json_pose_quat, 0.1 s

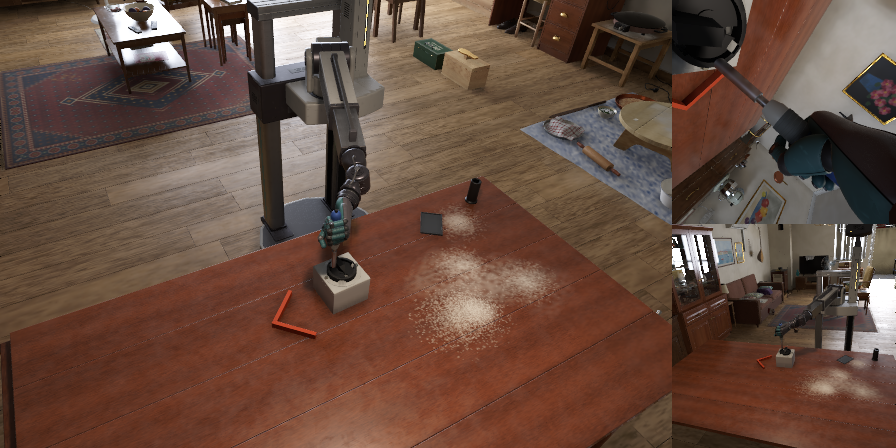R 760 -412 1024, 2 -99 -12, 98 5 -19, 0, tips 35 66 102, 19 34 78, 5 29 74, -9 26 68, -20 28 65. Base. Camera 1615 -844 1919, -65 38 -66, 47 88 3
{"arm": {"position": [0.760, -0.412, 1.024], "rotation": [0.429, 0.470, 0.583, -0.506], "gripper": 0.000, "thumb": [0.035, 0.066, 0.102], "index": [0.019, 0.034, 0.078], "middle": [0.005, 0.029, 0.074], "ring": [-0.009, 0.026, 0.068], "little": [-0.020, 0.028, 0.065]}, "base": [0.000, 0.000, 0.000]}

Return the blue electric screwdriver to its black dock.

{"arm": {"position": [0.748, -0.361, 1.028], "rotation": [0.422, 0.471, 0.584, -0.508], "thumb": [0.034, 0.068, 0.101], "index": [0.019, 0.033, 0.076], "ring": [-0.009, 0.026, 0.067], "little": [-0.019, 0.029, 0.052]}}
